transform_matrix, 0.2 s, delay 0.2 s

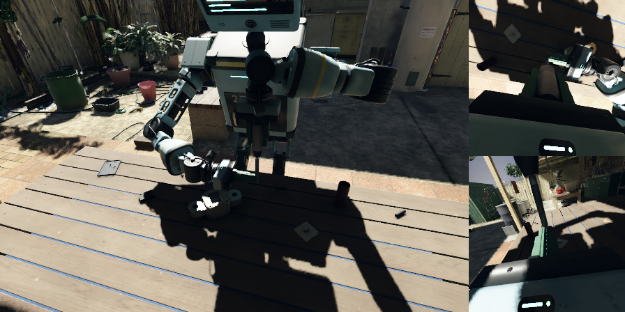R 480 81 173, 0 100 0, 100 0 0, 3. L 480 91 314, 1 -1 -100, -1 -100 1, 33. Base. Camera 1108 221 690, -79 -26 -55, -28 96 -4
right matrix: 0.002 1.000 -0.005 0.480 0.003 0.005 1.000 0.081 1.000 -0.002 -0.003 0.173; gripper: 0.003
left matrix: 1.000 -0.006 0.007 0.480 -0.006 -1.000 -0.009 0.091 0.007 0.009 -1.000 0.314; gripper: 0.033
base: 0.000 0.000 0.000

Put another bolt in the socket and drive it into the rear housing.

right matrix: 0.002 1.000 -0.005 0.480 -0.007 0.005 1.000 0.081 1.000 -0.002 0.007 0.168; gripper: 0.006
left matrix: 1.000 -0.007 0.001 0.479 -0.007 -1.000 -0.008 0.090 0.002 0.008 -1.000 0.310; gripper: 0.023
